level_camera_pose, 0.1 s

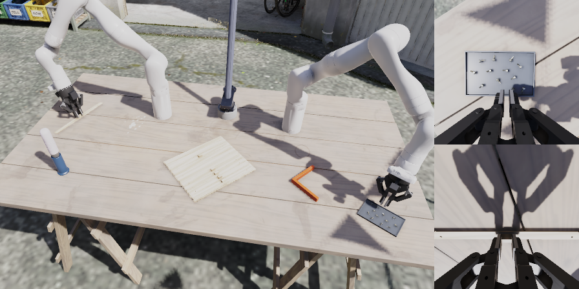R -707 982 1301, 22 97 -13, 52 0 86, 17. L 638 961 734, -17 97 -19, -75 -1 66, 8. Camera 1017, 0 68 73, 100 0 0
R323745575522597487552500586017 L659740434483597481425499566008

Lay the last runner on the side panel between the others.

R324741575522597487552500586000 L660740434483597481425499566009
